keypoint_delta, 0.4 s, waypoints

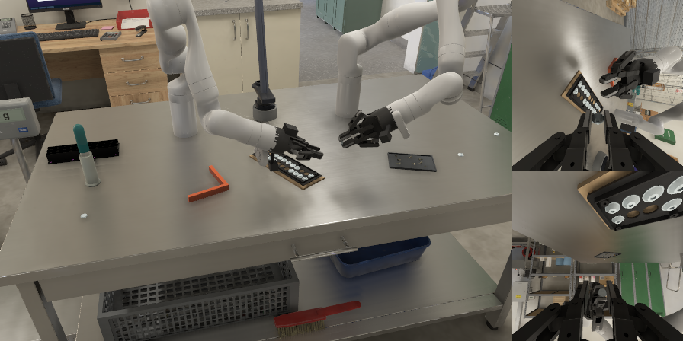R 156 656 1118, 89 42 18, -20 0 98, 26. L 261 629 1143, -87 50 1, -50 -87 1, 18. Camera 778, -1 54 84, 100 2 0

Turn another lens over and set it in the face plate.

R419483485465556484468556484 L452491469548548591550532571
